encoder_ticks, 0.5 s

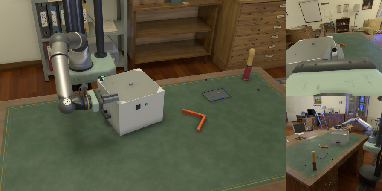R joints 22 60 22 63 64 93 60, 681 97 228, -9 100 -3, 100 9 0, 15. Torso joints 431. Base. Camera 1854 -133 1065, -79 24 -57, 28 96 2
2293,2731,2294,2762,2781,3104,2735,15,431,0,0,2048

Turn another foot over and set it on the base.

2283,2745,2295,2779,2780,3085,2709,0,431,0,0,2048
